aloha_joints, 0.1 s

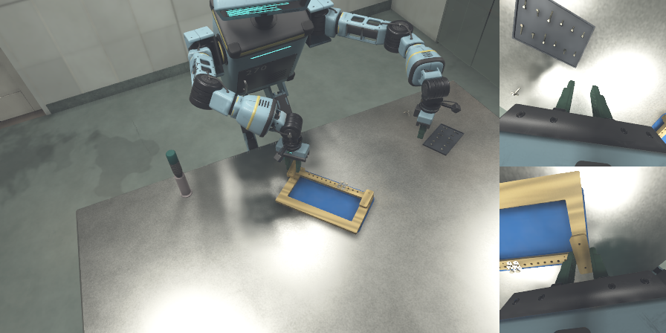R joints 135 15 -120 81 109 -67 103, 568 -87 74, 0 -1 -100, -70 -71 1, 27. L joints 118 46 -91 62 90 -87 55, 626 419 85, -1 0 -100, 63 -77 0, 31. Torso joints 356. Base. Camera 1464 -437 1197, -65 13 -75, 33 93 -12
[2.054, 0.808, -1.586, 1.077, 1.568, -1.512, 0.955, 0.28, 2.359, 0.269, -2.103, 1.422, 1.904, -1.171, 1.804, 0.24, 0.356, 0.000, 0.000, 0.000]

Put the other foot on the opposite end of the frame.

[2.044, 0.802, -1.593, 1.065, 1.571, -1.499, 0.950, 0.28, 2.309, 0.227, -2.116, 1.394, 1.887, -1.130, 1.913, 0.00, 0.362, 0.000, 0.000, 0.000]
